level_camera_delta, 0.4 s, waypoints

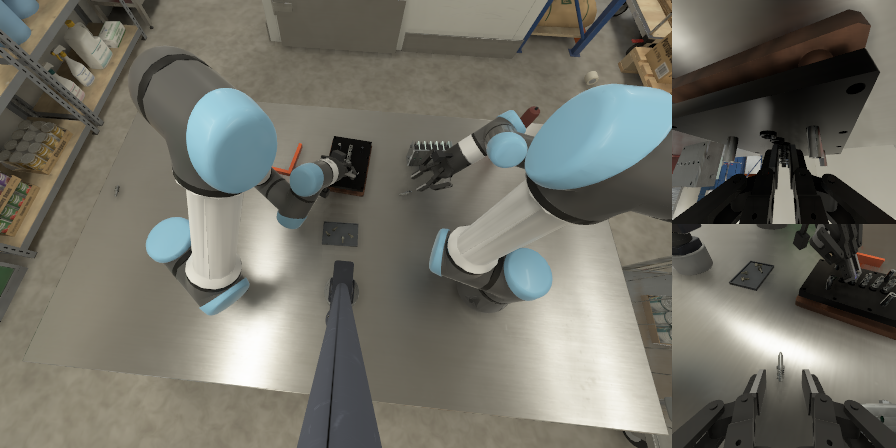R 274 773 452, -68 70 -19, -27 0 96, 40. L 29 774 513, 37 69 62, -86 0 52, 11. Camera 838, 0 93 36, 100 0 0

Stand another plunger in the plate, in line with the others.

R491521493500500500484 L500502500499500500489
